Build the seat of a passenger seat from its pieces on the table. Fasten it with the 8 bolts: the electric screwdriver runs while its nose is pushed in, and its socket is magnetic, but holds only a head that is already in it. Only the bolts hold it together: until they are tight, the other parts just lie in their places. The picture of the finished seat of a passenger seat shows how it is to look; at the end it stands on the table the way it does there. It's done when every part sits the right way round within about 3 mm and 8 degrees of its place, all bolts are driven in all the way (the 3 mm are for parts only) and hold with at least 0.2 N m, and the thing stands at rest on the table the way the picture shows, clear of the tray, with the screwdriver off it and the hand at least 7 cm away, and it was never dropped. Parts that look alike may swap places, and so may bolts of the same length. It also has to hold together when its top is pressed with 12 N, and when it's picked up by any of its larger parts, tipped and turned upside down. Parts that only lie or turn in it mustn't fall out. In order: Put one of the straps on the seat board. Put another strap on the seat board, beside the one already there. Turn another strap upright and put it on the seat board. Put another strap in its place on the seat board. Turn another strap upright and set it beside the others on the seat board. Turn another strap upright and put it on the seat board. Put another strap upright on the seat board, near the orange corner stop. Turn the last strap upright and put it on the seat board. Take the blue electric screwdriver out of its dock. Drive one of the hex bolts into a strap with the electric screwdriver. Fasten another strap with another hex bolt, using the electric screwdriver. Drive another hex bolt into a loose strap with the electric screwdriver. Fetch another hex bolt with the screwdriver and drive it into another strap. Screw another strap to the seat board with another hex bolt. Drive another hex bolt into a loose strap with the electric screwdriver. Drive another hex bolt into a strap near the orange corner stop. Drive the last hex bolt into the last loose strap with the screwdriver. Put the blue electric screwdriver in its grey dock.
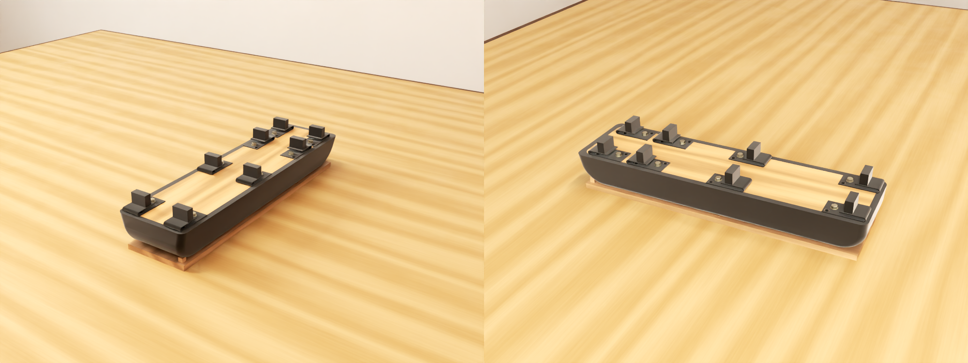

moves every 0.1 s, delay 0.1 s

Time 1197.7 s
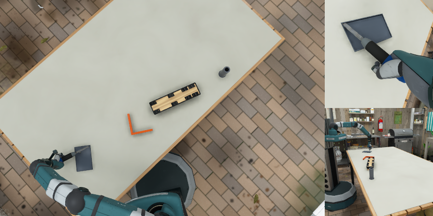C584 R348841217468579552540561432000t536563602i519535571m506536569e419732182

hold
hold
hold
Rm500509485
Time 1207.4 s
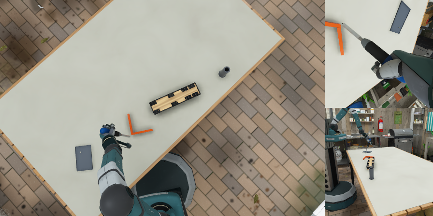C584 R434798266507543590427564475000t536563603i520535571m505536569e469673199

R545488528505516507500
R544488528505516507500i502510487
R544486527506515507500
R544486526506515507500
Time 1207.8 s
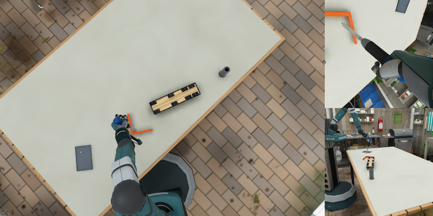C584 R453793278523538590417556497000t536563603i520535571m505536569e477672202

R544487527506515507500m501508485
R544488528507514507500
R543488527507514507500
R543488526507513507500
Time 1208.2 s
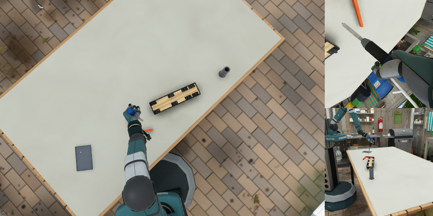C584 R472787289538533587413545521000t536563603i520535571m506536569e485672205

R542489526507513506500
R540494525506512506500
R537500524506510505500i501510487
R531507521506508504500
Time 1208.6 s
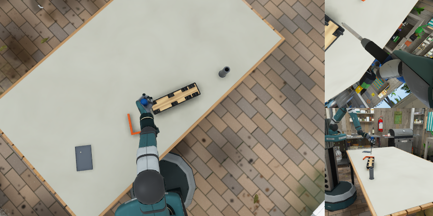C584 R489783300550529582415533540000t536563603i520535571m506536569e492675209

R522512515504506503500
R512512508502504502500
R505508503
R501505500
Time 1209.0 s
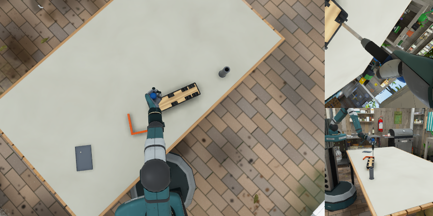C584 R500787307556526579418526550000t536563603i520535571m506536569e496681216

hold
R499500500499500501500
hold
hold
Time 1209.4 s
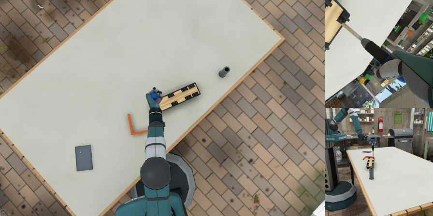C584 R500788307556526578418526550000t536563603i520535571m506536569e496682217

hold
hold
Rm500509485
hold
hold
hold
hold
hold
hold
hold
hold
hold
hold
Rm501509486
Ri502510487
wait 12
Ri501510487
hold
hold
hold
hold
hold
hold
hold
R499500499
R499502499
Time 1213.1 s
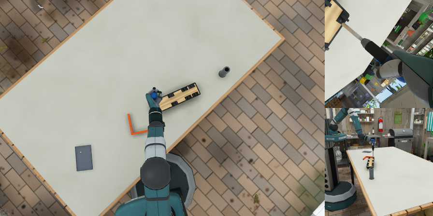C584 R500788307556526578418526550000t536563603i519535571m506536569e496682217

R499503499
R498505500
R498506500
R498505499
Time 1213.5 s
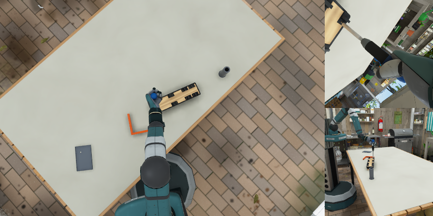C584 R500790307556526578418526550000t536563603i519535571m506536569e496683218

R499504499m500509486
hold
R499503499
hold
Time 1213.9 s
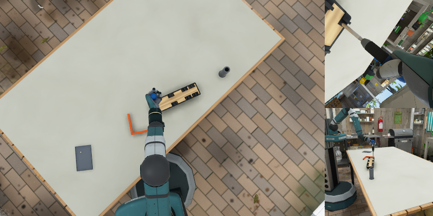C584 R500791307556527578417526550000t536563603i519535571m505536569e496685219

hold
hold
hold
Ri502510487
hold
hold
Rm501509486
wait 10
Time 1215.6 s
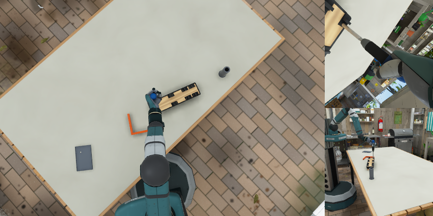C584 R499792307556527578417526550000t536563603i520535571m505536569e496685219

hold
hold
hold
hold
Rm501509486
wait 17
R500501499
R500500499
R500499499
R500497499
R500496500
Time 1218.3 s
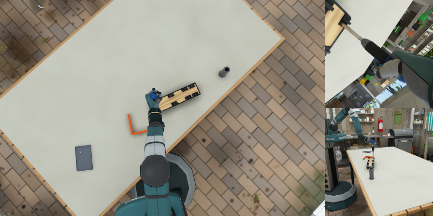C584 R499791307556527578417526550000t536563603i520535571m506536569e496684219

hold
hold
hold
hold
hold
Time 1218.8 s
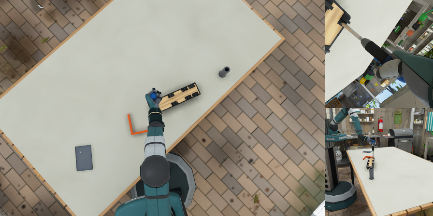C584 R500791307556526579417526550000t536563603i520535571m506536569e496684219

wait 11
Rm500509486
Ri502511488
hold
hold
hold
hold
hold
Ri501510487
hold
hold
hold
hold
hold
hold
hold
hold
Rm501509486
Ri502510487
hold
hold
hold
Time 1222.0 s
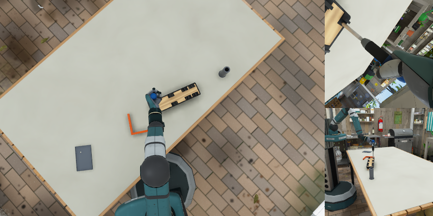C584 R500791307556526579417526550000t536563603i520535571m506537569e496684219

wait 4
R499500500
R499501500
R499502500
R499503500
R499503500
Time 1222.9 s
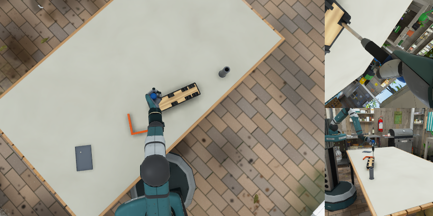C584 R499791307556526579417526550000t536563603i520535571m506537569e496684219

R499502500
Ri501510486
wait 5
Rm500509485
hold
hold
